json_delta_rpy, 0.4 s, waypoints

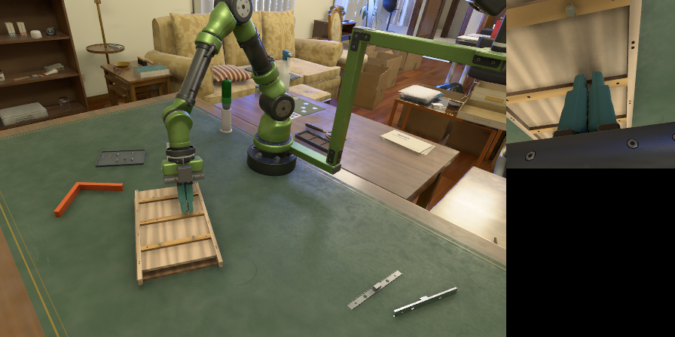R 388 71 811, 12 27 -95, -91 42 0, 6. Camera 721 629 1331, -60 -60 -53, -73 69 5

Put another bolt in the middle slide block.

{"arm": {"position": {"x": 0.6, "y": -1.7, "z": 5.7}, "rotation": {"roll": -0.2, "pitch": 0.1, "yaw": -0.2}, "grip": 0.22}}
